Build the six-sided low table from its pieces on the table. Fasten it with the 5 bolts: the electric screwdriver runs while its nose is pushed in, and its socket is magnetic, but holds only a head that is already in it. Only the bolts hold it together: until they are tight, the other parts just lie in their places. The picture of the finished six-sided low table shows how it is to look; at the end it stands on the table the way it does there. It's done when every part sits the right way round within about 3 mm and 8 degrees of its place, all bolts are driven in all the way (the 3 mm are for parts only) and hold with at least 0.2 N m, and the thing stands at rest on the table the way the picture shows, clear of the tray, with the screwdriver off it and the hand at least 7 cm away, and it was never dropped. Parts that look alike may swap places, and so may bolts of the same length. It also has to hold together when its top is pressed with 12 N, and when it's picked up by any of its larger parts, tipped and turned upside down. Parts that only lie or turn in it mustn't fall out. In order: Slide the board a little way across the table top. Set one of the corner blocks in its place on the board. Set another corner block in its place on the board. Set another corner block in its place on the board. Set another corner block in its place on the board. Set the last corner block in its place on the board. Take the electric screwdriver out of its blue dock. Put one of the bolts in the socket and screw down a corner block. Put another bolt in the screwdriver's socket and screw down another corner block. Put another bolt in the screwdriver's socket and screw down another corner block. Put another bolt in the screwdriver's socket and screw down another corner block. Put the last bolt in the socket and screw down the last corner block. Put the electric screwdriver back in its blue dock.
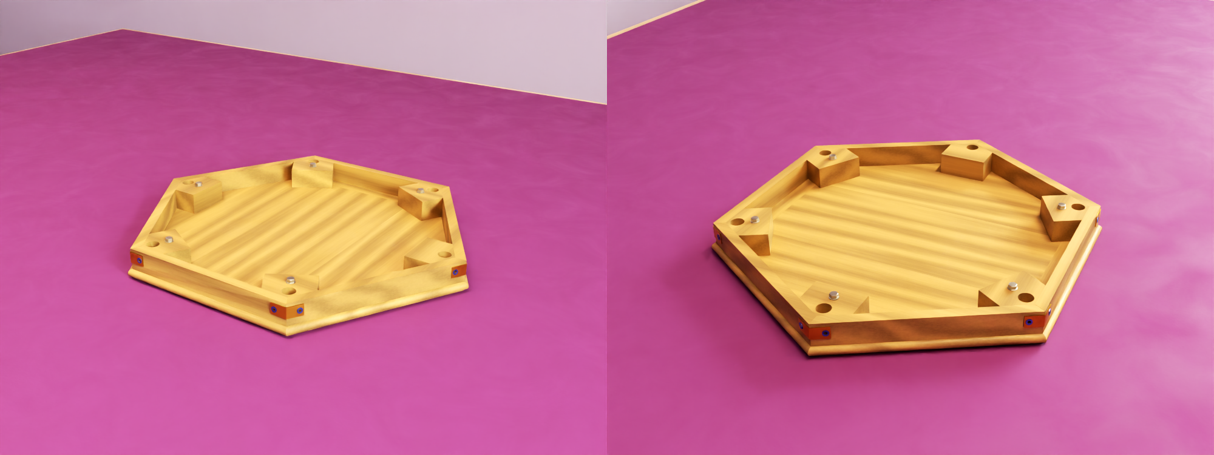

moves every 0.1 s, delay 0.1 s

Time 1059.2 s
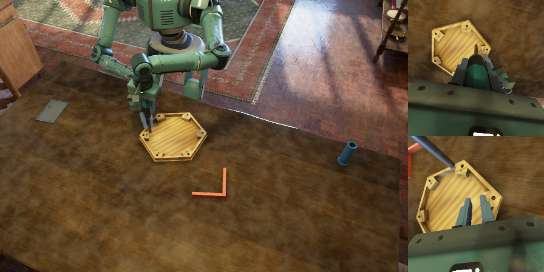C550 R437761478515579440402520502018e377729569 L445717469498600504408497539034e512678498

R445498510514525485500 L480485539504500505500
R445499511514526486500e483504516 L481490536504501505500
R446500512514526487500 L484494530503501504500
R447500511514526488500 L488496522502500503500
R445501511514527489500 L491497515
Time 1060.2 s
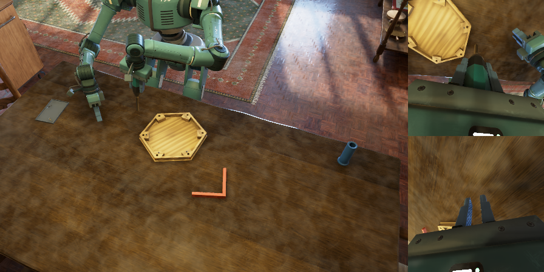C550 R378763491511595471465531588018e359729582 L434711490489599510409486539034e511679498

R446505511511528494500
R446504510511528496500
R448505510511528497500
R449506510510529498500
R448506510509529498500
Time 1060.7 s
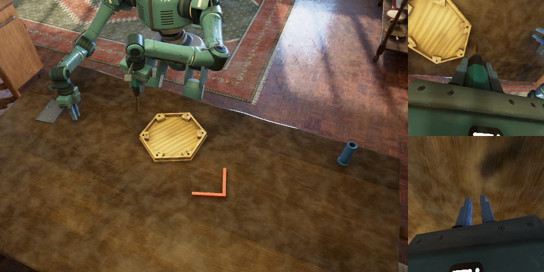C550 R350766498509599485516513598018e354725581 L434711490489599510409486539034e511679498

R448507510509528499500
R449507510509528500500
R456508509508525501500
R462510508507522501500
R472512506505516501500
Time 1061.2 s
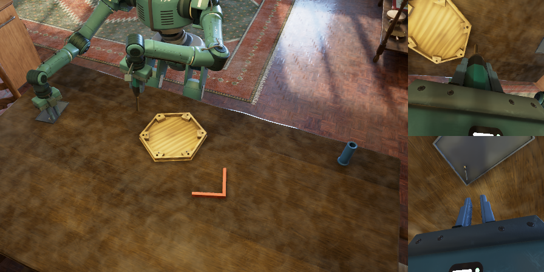C550 R327769504506600497558499582018e351718577 L434711490489599510409486539034e511679498

R481512504503511501500
R490509502502506501500
R496507501
R499504500
hold
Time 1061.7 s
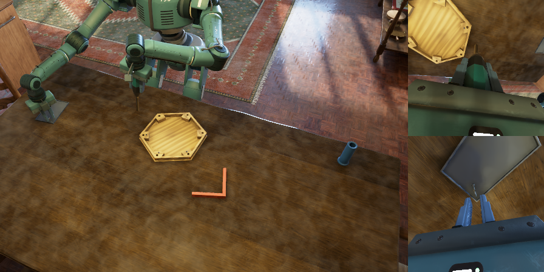C550 R318774506505600502571495570018e351713572 L434711490489599510409486539034e511679498

hold
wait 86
R499500501500500500482
R498501502
R496502503
R495504504
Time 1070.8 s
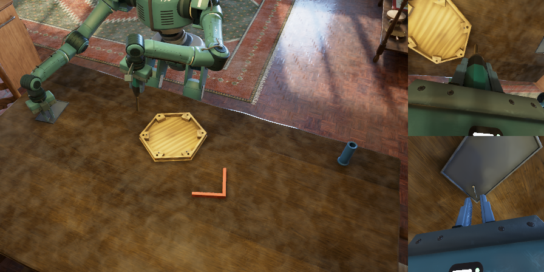C550 R318775507505600502571495570018e351714573 L434711490489599510409486539034e511679498

R493504505
R493505506
R494505505
R497506503
R499505502
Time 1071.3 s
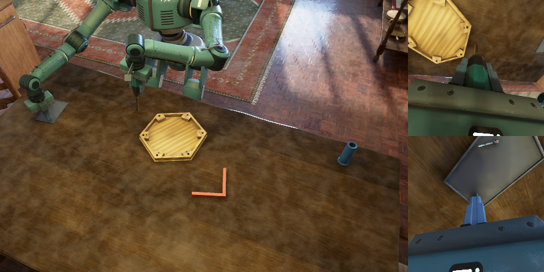C550 R315778509505600502571496570000e350714574 L434711490489599510409486539034e511679498

R500504502
R500503503
R501503505
R502503506
R503503507
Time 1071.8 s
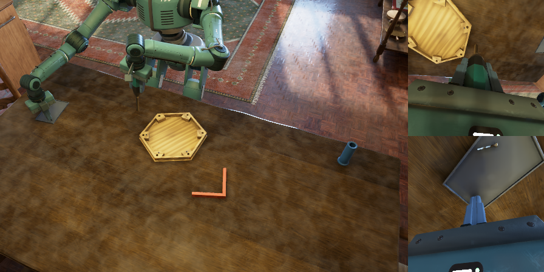C550 R315778510505600501571496570000e350715575 L434711490489599510409486539034e511679498

R502502507500500500518
R502500505
R501498502
R502496498
R502495496
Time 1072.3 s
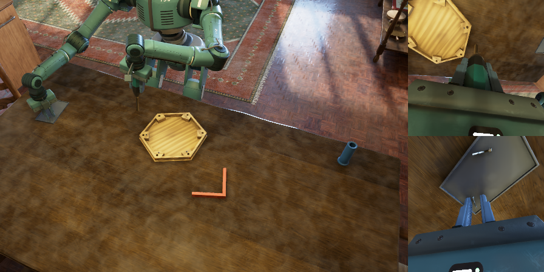C550 R316778512504600501571496570018e349717579 L434711490489599510409486539034e511679498

R502496496
R501498497
hold
hold
R500499500
hold
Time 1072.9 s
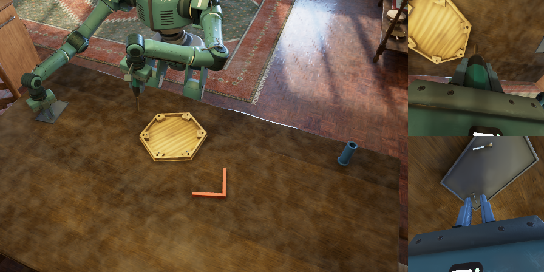C550 R316777511505600501571496570018e349716577 L434711490489599510409486539034e511679498

hold
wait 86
R500500500500499500492
R500502500500498500500
R500503499500498500500
R500504499500497500500
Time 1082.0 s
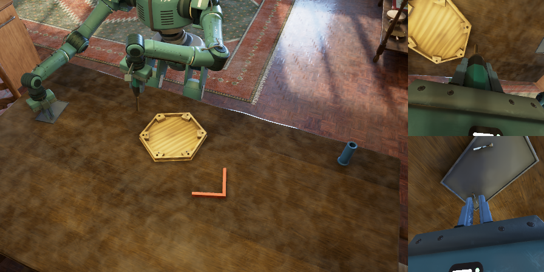C550 R316777510504600501570496571010e349716577 L434711490489599510409486539034e511679498

R500505499
R500506499500498500500
R500505499
R500505500
R500504501
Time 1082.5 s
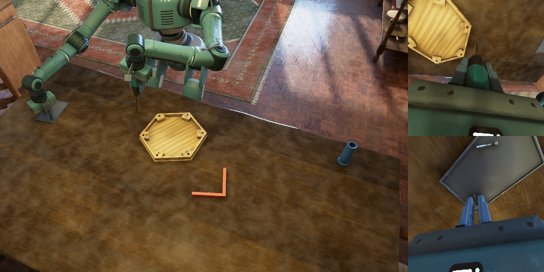C550 R316779510504600501568496574010e350716576 L434711490489599510409486539034e511679498

hold
hold
R500501500500500500490
hold
R500502500
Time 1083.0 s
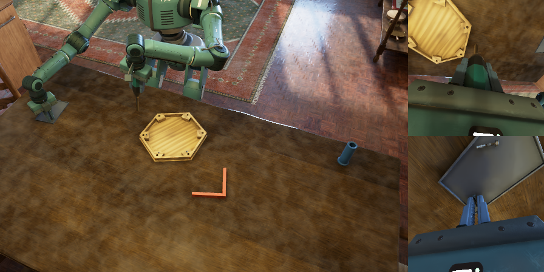C550 R316780510504600501568496574003e350716576 L434711490489599510409486539034e511679498

hold
hold
hold
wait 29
Re497498502
Re493495503
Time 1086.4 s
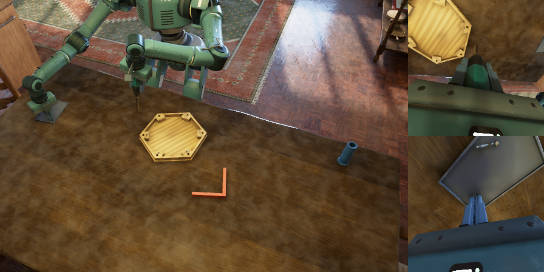C550 R316780510504600501568496574002e350716576 L434711490489599510409486539034e511679498

Re491492503
Re491491503
Re491491503
Re492491502 L500499500
R500500501
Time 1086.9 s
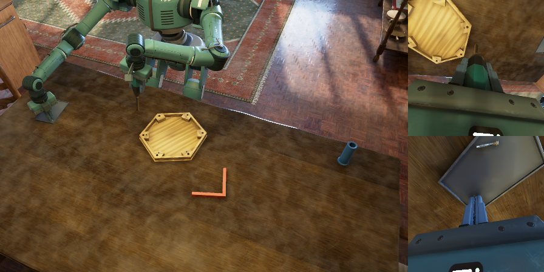C550 R316780510504600501568496574002e346712577 L434711490489599510409486539034e511679498

R500497501
R500492500
R500486499500501499500
R502482498499504498500
R505480496499508497500
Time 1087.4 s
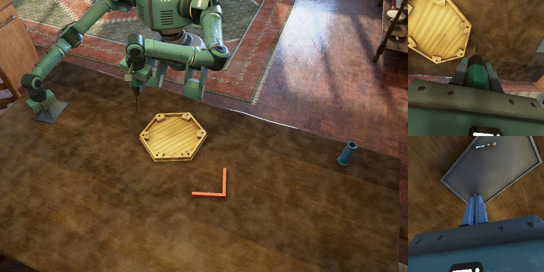C550 R316776510505600501568495573002e344710578 L434710490489599510409486539034e511679498

R509482492498514494500
R514485488497520491500
R518489486497525489500
R520491484497529487500
R522492483498530485500
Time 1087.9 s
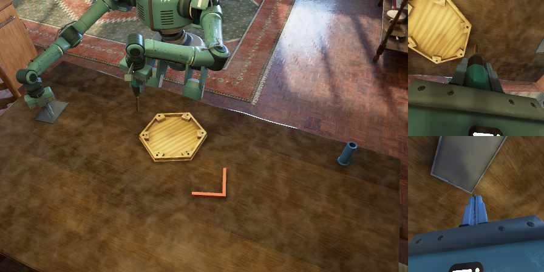C550 R324768505518598493587487547002e344709577 L434710490489599510409486539034e511679498

R524493484499531484500e504503497
R525493485500530484500
R526494486501530483500
R528494487503529482500
R529493488504528481500
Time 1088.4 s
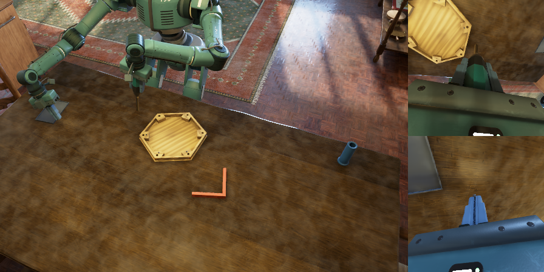C550 R339765496538590477592460496002e347711575 L434710490489599510409486539034e511679498

R532493489505528481500
R534493491506527480500
R536494493508526479500
R539494494509525478500
R541494495510524477500
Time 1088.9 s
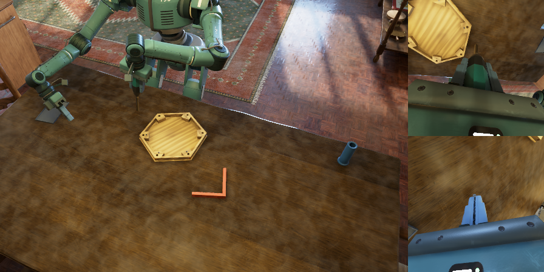C550 R358760491554577465559436451002e352719577 L434710490489599510409486539034e511679498

R543494496511524476500
R545495498512523476500
R548495500512521476500e519522513
R549495501513519475500
R551495502514518474500
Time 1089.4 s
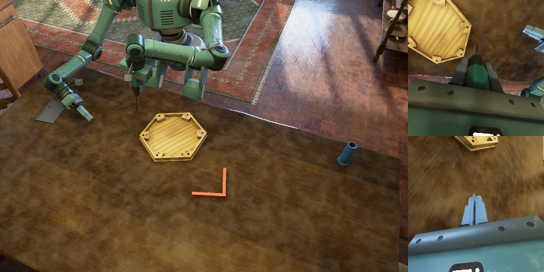C550 R382756488566560454505436424002e361731582 L434710490489599510409486539034e511679498

R553495504515517474500e527523514
R554495505516516474500
R554496506516514474500
R553495505516512474500
R550496503515510477500
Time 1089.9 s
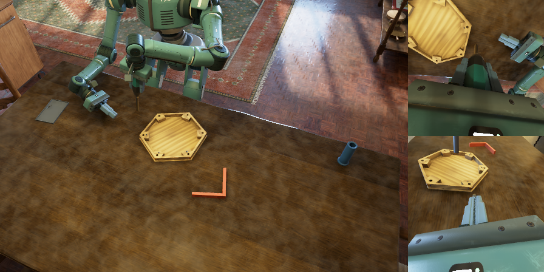C550 R409752490575540448458468415002e376742589 L434711490489599510409486539034e511679498

R545497500512508480500
R537499498509506486500
R528500496506504491500
R519500496503502495500
R511501496
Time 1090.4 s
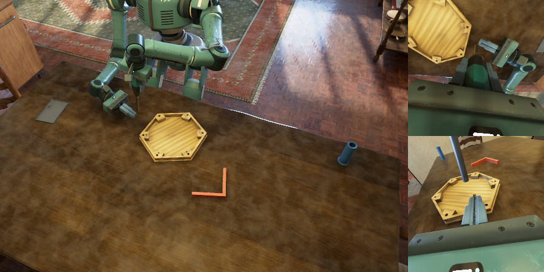C550 R428750488579529445444497417002e391746593 L434710490489599510409486539034e511679498

R505501497
hold
hold
hold
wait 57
R501498501
